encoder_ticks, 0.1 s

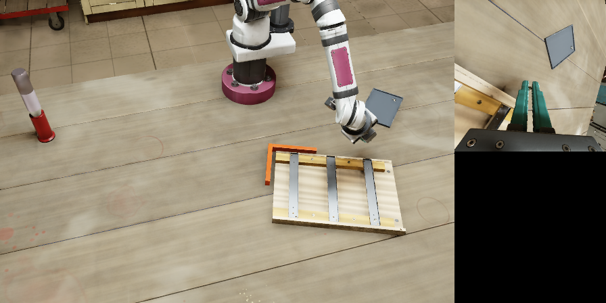R joints -12 50 94 25 70 -56, 345 223 819, -33 53 -78, -19 77 61, 6. Camera 1045 -352 1668, -65 18 -74, 26 97 0
1909,2620,3122,2327,2840,1414,6

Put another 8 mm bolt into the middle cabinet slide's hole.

1967,2645,3101,2377,2858,1549,4
